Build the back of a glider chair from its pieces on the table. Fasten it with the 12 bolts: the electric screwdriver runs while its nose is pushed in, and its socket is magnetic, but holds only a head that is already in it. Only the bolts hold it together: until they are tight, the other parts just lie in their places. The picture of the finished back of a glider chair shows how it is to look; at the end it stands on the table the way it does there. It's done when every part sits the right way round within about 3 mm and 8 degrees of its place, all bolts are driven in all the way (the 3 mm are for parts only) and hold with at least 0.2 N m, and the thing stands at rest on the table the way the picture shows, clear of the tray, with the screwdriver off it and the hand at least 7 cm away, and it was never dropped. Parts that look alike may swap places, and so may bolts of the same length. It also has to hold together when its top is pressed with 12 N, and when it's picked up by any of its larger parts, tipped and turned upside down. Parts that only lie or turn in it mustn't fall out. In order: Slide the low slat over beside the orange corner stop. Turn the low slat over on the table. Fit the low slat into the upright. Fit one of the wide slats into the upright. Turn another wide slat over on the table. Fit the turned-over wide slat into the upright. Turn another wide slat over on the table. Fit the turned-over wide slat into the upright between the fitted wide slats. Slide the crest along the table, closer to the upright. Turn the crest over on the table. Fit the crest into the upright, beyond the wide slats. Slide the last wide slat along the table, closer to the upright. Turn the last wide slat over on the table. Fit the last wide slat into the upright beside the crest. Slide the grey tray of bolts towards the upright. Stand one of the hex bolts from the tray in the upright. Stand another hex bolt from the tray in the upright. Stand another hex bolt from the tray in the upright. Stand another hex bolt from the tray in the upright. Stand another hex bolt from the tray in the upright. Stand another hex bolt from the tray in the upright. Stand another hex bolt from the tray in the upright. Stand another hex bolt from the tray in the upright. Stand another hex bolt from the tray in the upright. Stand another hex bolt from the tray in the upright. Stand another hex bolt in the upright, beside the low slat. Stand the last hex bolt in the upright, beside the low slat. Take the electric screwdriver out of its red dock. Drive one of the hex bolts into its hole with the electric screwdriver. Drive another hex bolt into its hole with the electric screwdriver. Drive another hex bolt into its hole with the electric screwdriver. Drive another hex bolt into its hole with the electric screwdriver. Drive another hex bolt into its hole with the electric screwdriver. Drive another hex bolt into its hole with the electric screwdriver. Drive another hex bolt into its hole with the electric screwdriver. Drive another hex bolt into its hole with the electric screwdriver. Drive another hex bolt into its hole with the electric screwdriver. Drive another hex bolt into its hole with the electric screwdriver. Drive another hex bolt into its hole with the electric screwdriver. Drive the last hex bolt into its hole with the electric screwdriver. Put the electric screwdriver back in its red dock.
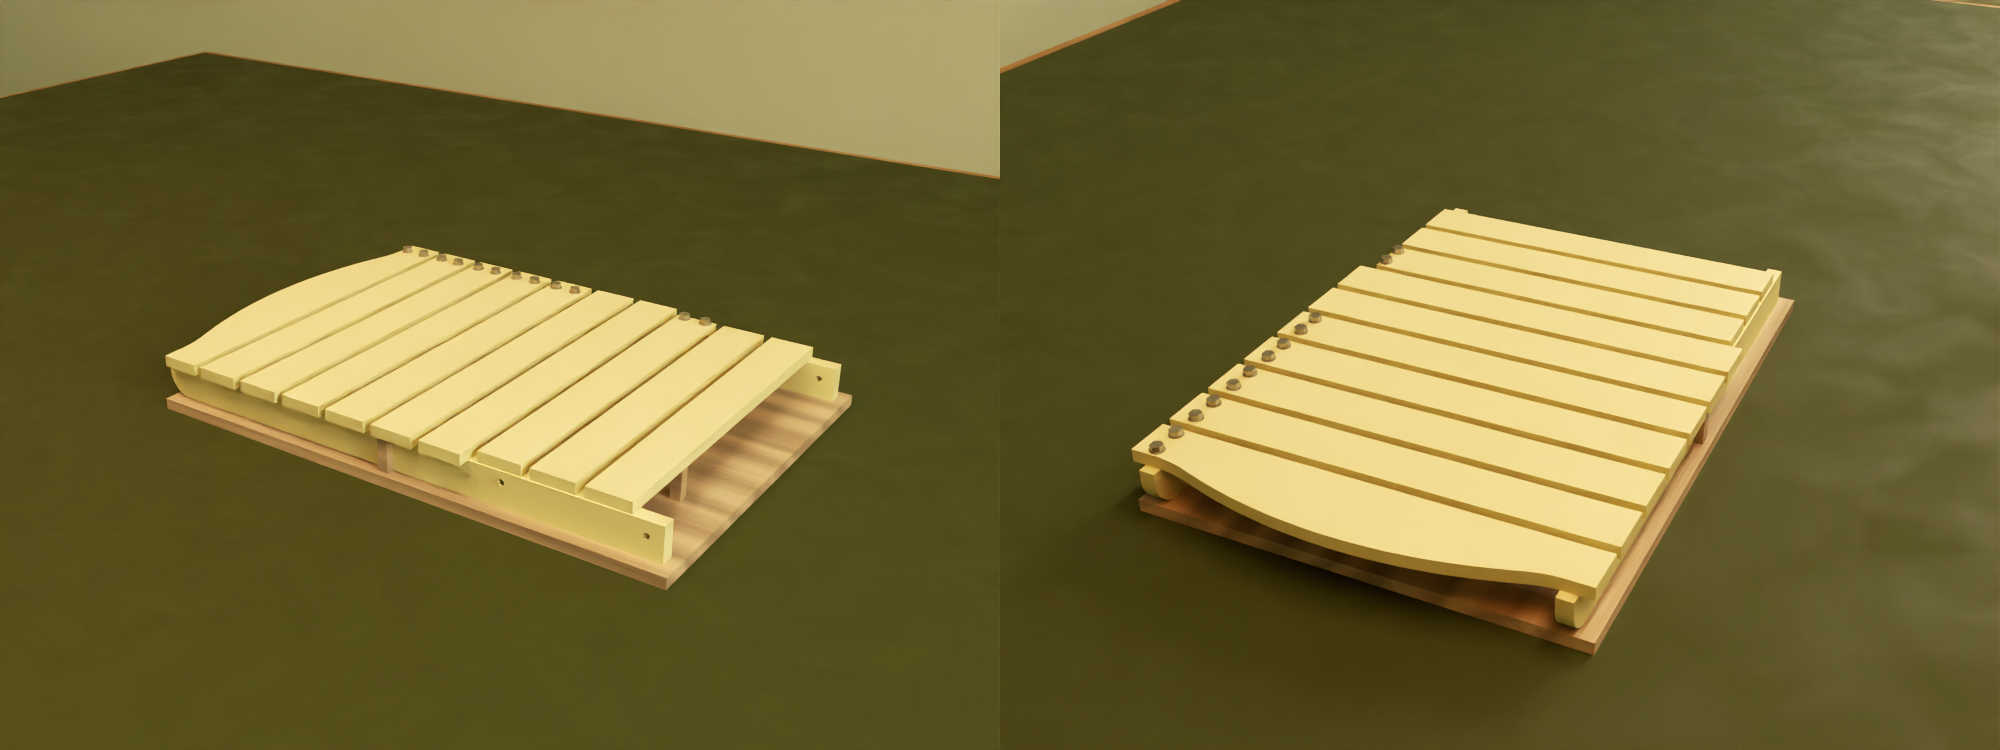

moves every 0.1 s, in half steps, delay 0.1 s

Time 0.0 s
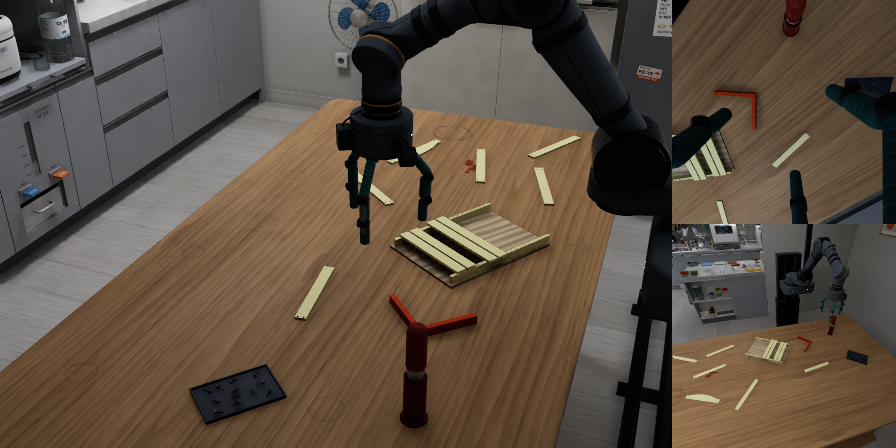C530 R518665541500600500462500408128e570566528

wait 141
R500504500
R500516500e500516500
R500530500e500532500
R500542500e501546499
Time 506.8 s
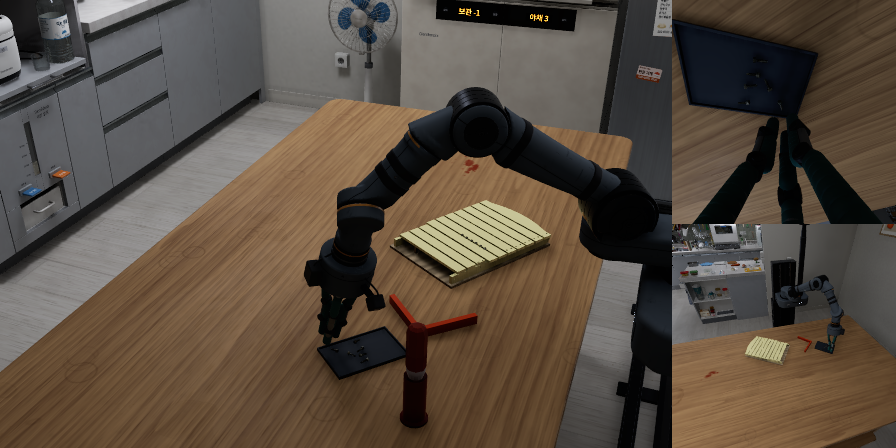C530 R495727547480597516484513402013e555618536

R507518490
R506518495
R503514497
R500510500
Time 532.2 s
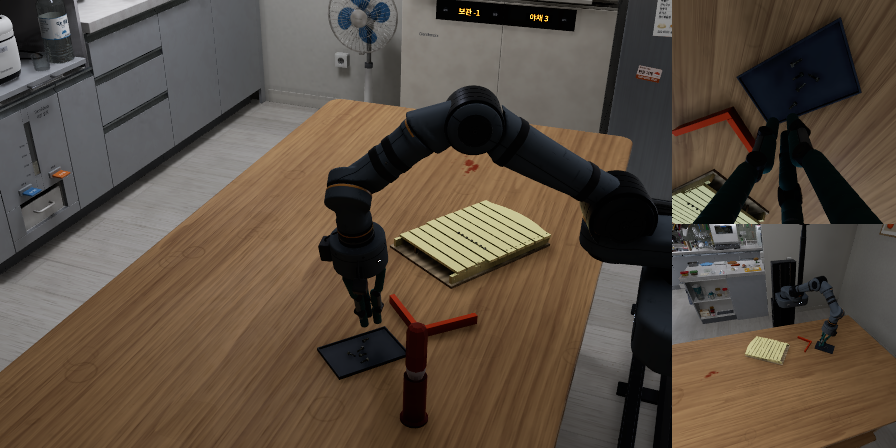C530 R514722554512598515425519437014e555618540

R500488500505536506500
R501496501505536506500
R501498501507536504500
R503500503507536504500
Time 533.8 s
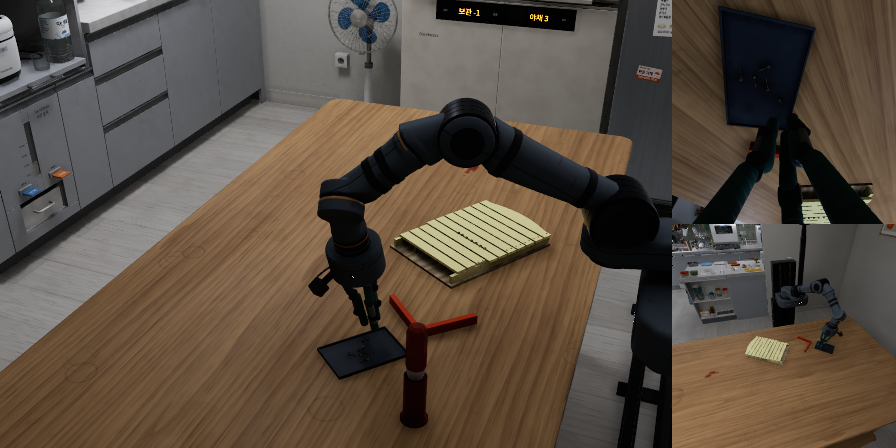C530 R515726555517597520403513519014e551622537

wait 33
R499502499
R496506496500498500500
R492512491500496500500
R489516488499496501500
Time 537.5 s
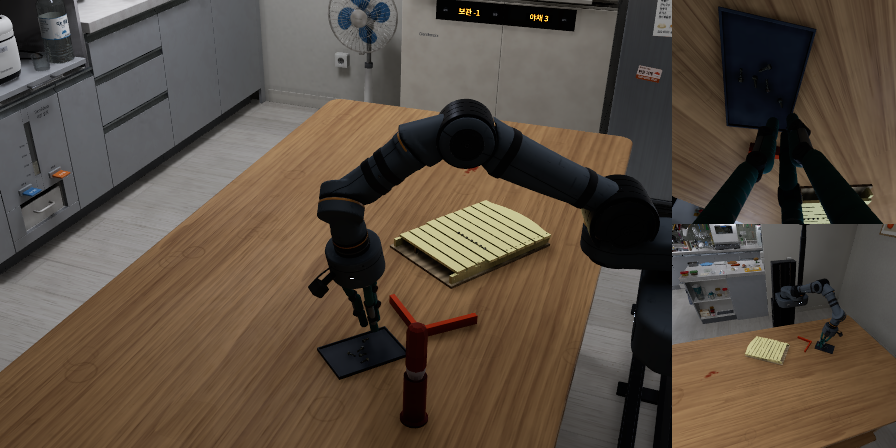C530 R515727555517597520403514518014e551623536

R490516490500496503500
R493518493501496501500
R495516494
R496514498
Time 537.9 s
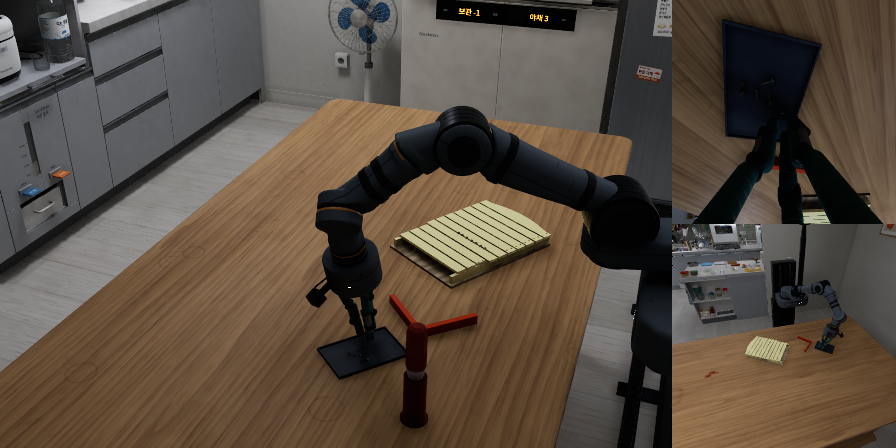C530 R513730553516597520402513515014e550625535

R497510500
R500506500
hold
R500506500
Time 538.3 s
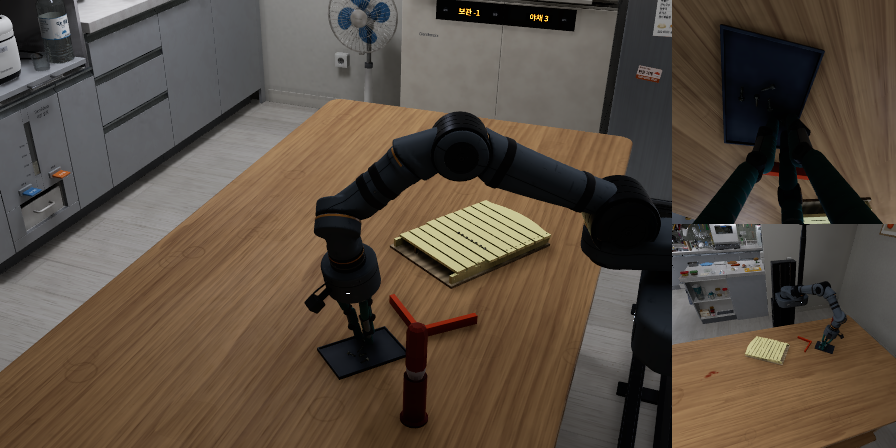C530 R512732552516597521402513515014e549627534

hold
R501502501500500500495
hold
hold
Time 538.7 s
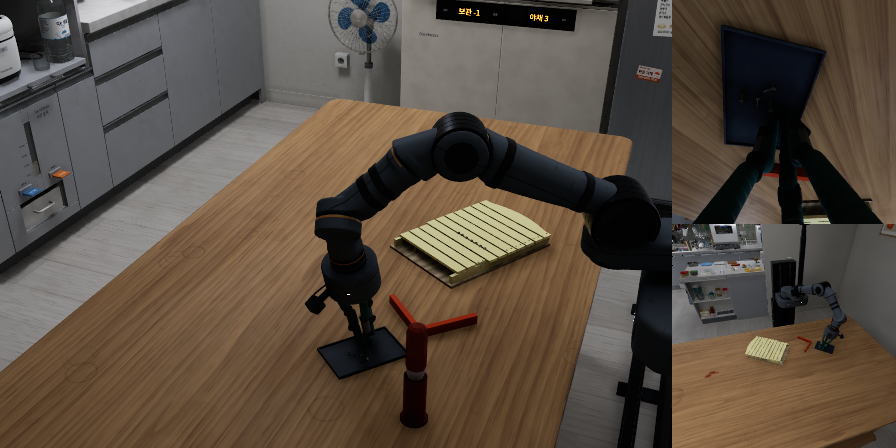C530 R512733552516597521402513515014e549627534

hold
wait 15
R500498500
R500492500
R503482503500498500500
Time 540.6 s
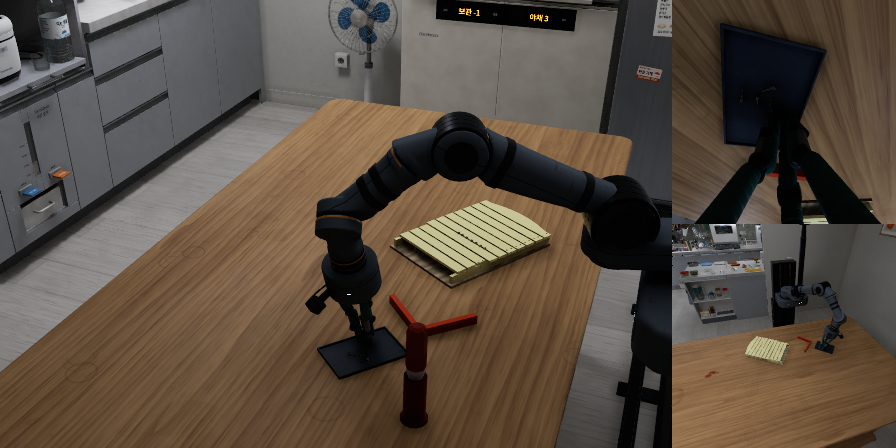C530 R513733552516597521402513515010e549627534

R507470510499496501500
R515456524497492500500
R522450540497484500500
R531456559496478501500
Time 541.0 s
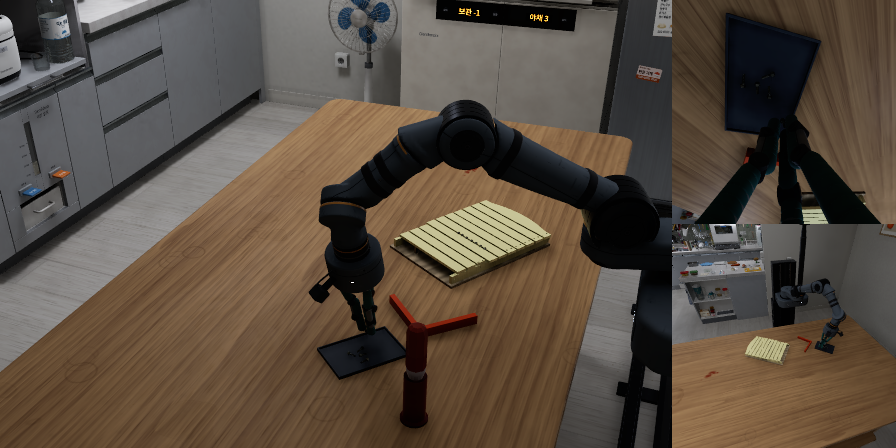C530 R514726555514597520401512512010e552621536

R539468573494472503500
R546482583494468503500
R550492588493466501500
R548500589492466500500
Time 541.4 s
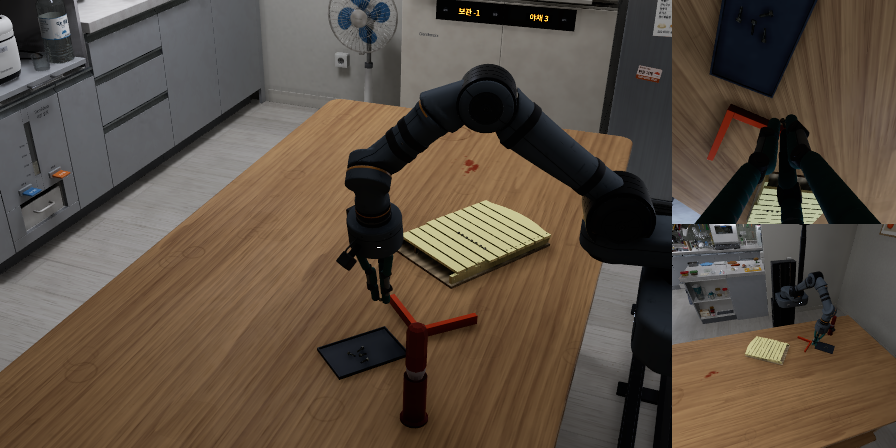C530 R522719570508598519401510491010e561610546

R547502590492466500500
R547504590493466501500
R546504589493466501500
R547502588492464500500
